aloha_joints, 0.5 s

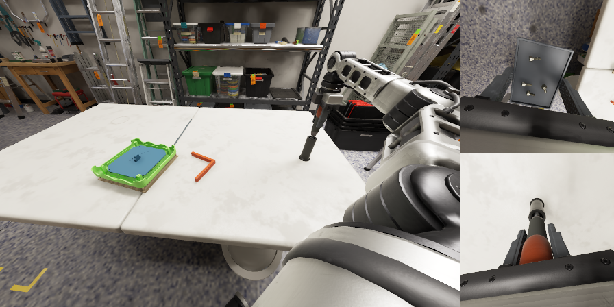R joints 99 86 -86 55 83 -101 103, 324 -680 187, 0 0 -100, -71 70 0, 35. L joints 110 63 -83 105 106 -112 -98, 391 301 295, 0 0 -100, 59 -81 -1, 78. Torso joints 342. Base. Head -39 38. Camera 108 -54 467, 61 -49 -62, -63 -78 0
[1.926, 1.096, -1.441, 1.834, 1.858, -1.954, -1.710, 0.71, 1.722, 1.493, -1.495, 0.959, 1.452, -1.765, 1.802, 0.31, 0.342, 0.000, 0.000, 0.000, -0.679, 0.664]

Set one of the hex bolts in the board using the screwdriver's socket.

[1.930, 1.095, -1.439, 1.833, 1.861, -1.959, -1.708, 0.65, 1.934, 1.380, -1.401, 0.821, 1.247, -1.999, 1.725, 0.00, 0.343, 0.000, 0.000, 0.000, -0.679, 0.664]
